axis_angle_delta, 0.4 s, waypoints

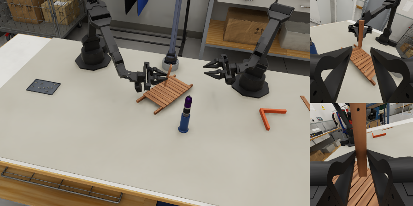R 303 15 151, -30 95 -12, 94 27 -21, 20. L 265 200 201, 19 -96 -19, -95 -23 22, 36. Camera 1261 138 887, -72 -12 -69, -21 98 4

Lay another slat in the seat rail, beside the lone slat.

right position: 0.9 -1.0 -1.0; rotation: -0.75 0.30 0.59 15.3; gripper: 1.5
left position: -1.4 8.0 -0.4; rotation: 0.49 0.55 0.67 13.8; gripper: 3.5
